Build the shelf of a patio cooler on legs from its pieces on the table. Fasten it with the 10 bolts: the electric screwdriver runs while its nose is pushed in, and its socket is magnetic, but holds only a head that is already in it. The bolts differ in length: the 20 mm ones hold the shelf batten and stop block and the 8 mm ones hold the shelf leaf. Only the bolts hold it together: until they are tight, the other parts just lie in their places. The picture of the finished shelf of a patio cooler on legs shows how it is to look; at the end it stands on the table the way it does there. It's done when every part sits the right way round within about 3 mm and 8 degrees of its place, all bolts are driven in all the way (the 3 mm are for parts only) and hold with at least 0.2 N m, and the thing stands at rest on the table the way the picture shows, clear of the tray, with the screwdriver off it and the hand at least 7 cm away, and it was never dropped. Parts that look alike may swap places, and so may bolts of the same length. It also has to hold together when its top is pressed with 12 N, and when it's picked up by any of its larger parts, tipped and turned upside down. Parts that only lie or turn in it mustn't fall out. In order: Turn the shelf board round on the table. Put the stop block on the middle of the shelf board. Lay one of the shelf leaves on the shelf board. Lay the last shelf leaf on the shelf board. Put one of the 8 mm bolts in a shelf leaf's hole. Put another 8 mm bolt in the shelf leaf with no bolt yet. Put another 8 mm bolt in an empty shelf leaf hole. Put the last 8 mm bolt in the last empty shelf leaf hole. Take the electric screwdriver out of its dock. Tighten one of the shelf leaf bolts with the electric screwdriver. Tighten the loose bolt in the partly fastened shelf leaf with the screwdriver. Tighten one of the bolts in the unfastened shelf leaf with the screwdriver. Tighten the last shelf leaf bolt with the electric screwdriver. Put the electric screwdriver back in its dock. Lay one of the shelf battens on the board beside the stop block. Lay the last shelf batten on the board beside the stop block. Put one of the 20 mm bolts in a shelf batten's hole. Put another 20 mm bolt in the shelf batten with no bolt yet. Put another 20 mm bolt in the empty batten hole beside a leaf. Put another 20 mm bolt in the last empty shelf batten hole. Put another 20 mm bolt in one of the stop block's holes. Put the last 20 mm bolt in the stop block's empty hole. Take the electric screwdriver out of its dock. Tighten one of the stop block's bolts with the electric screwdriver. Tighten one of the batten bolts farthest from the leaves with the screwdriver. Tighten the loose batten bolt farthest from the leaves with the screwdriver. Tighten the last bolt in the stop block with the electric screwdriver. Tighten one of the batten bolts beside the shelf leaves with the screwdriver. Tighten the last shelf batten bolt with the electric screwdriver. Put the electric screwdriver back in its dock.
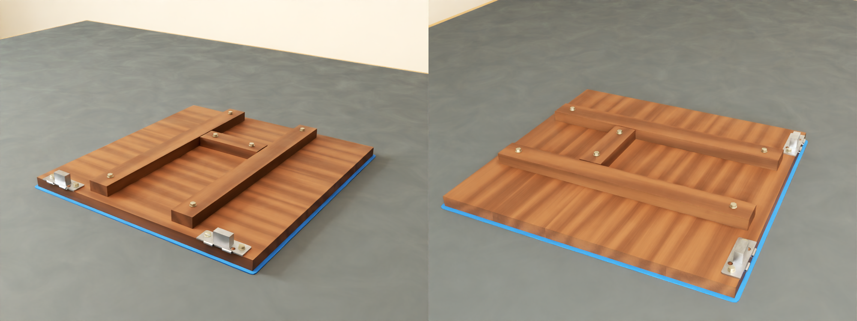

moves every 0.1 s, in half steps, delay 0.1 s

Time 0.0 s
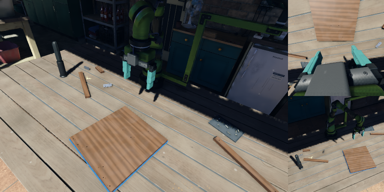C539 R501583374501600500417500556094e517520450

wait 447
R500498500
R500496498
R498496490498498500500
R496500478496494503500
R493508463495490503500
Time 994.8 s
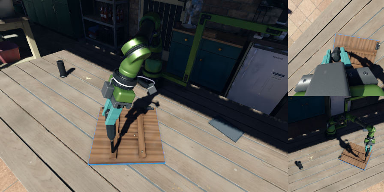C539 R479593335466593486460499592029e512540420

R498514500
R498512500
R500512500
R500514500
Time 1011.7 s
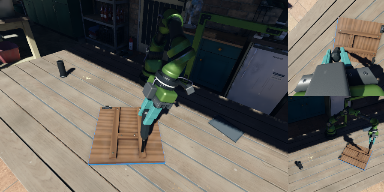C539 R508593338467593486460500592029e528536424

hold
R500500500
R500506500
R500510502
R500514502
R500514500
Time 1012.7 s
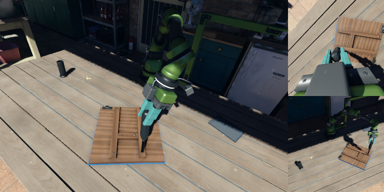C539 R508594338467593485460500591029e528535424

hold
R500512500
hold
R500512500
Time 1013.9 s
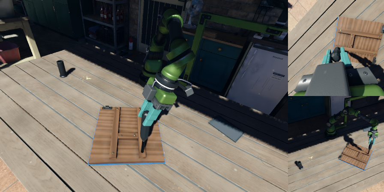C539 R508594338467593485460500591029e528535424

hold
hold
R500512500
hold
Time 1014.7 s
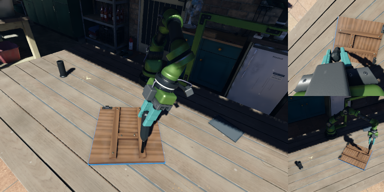C539 R508595338467593485460500591029e528535424

hold
hold
hold
hold
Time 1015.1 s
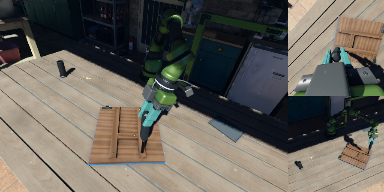C539 R508595338467593485460500591029e528535424

R500512500
R500514500
hold
hold
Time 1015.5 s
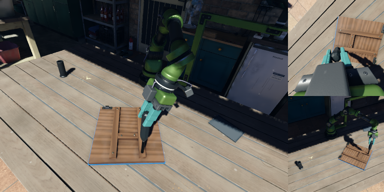C539 R508595338467593485460500591029e528535424

hold
hold
hold
hold
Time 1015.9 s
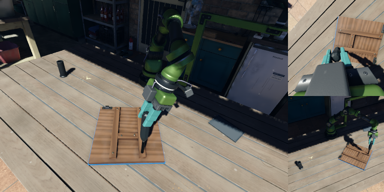C539 R508595338467593485460500591029e528535424

hold
R500514500
hold
hold
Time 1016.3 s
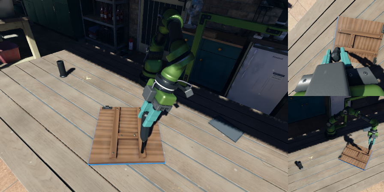C539 R508595338467593485460500591029e528535424

hold
hold
hold
hold
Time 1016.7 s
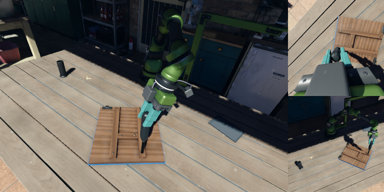C539 R508595338467593485459500591029e528535424

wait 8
Re512502498
hold
hold
hold
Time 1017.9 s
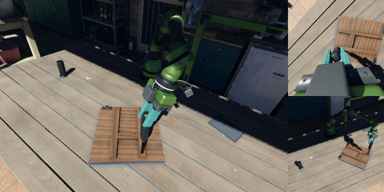C539 R508595338467593485460500591029e529536424

hold
hold
hold
hold
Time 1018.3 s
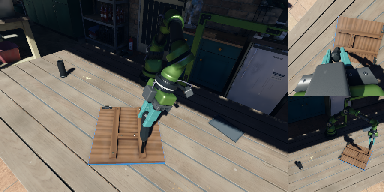C539 R508595338467593485460500591029e529536424

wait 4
R500512500
R500506500
R500496500
R500482502
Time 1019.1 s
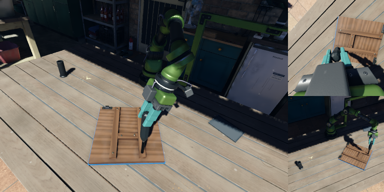C539 R508595338467593485460500591029e529536424

R499470504
R496454511
R488454521
R479464537
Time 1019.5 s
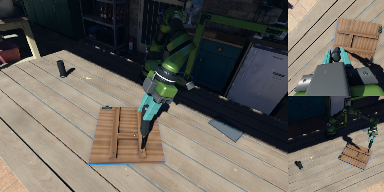C539 R507589339467593486460500591029e529534425

R473478550
R472490556
R472498556
R477504547
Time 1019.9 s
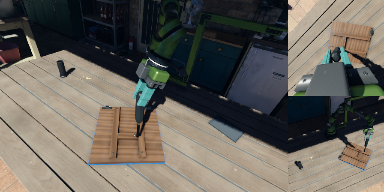C539 R502584349467593485459500591029e527527435

R482508534
R489508518
R496506509
hold
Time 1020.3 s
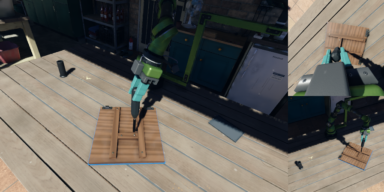C539 R498586357467593485460500592029e526523442

hold
hold
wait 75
R502502500
R502508502
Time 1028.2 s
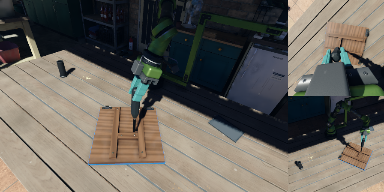C539 R498586357467593485460500592029e525523442

R503516504
R503520504
R504520501
R502514500
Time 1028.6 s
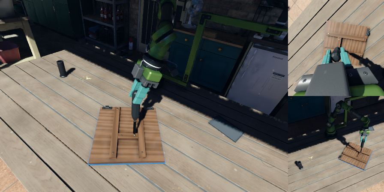C539 R499590358467593485460500592029e526523442

R500508500
hold
R500500500
R500500500
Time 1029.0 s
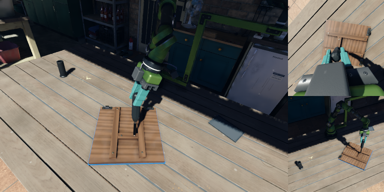C539 R499592358467593485460500592029e526523442

R500500500
hold
hold
hold
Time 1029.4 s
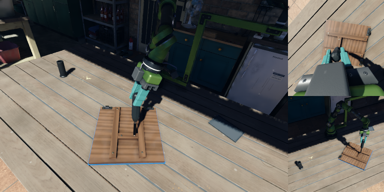C539 R499592358467593485460500592029e526523442

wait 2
R500502500
R500506500
R500508500
R500508500
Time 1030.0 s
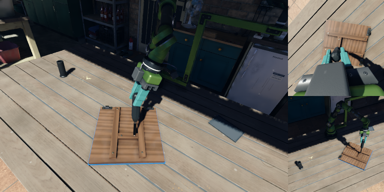C539 R499592358467593486460500592029e526524442

R500510500
hold
R500510500
hold
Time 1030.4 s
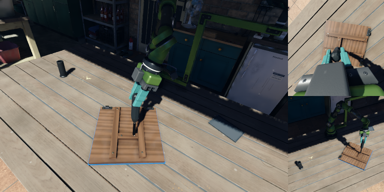C539 R498593358466593486460499592029e526524442

hold
R502510498
hold
hold
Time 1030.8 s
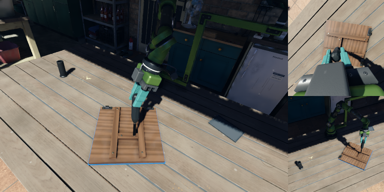C539 R498593357466593485460500592029e526524442

R504510499
hold
R496510501
hold
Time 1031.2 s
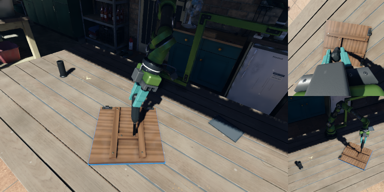C539 R498593358466593485460500592029e526524442

hold
hold
hold
hold
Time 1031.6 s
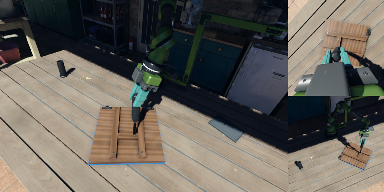C539 R499593358467593486460499592029e526524441

hold
hold
hold
hold
